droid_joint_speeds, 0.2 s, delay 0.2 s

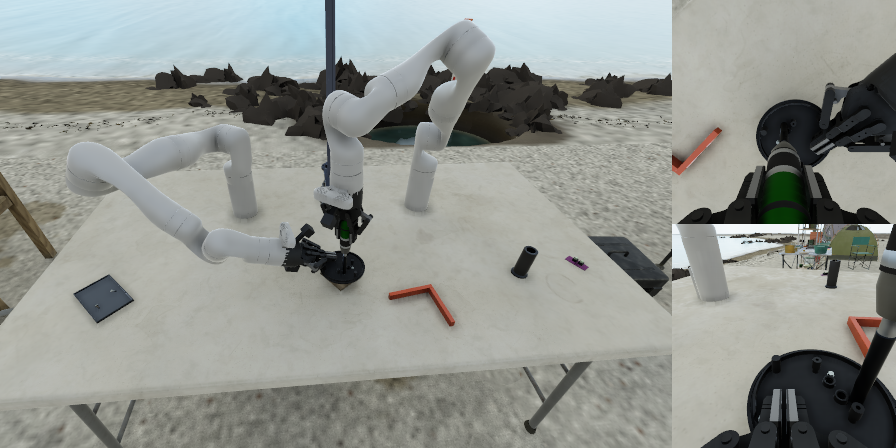R joints -34 79 -57 110 -13 30 119, 402 -43 76, -24 89 -40, 97 26 0, 3. L joints 17 43 -45 75 28 77 154, 456 -3 209, -4 3 -100, -58 -82 0, 30. Camera 1085 -98 741, -78 9 -62, 9 100 2

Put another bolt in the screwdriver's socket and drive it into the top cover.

[0.00, 0.00, 0.00, 0.00, 0.00, 0.00, 0.00, 0.95, 0.00, 0.00, 0.00, 0.00, 0.00, 0.00, 0.00, 1.00]
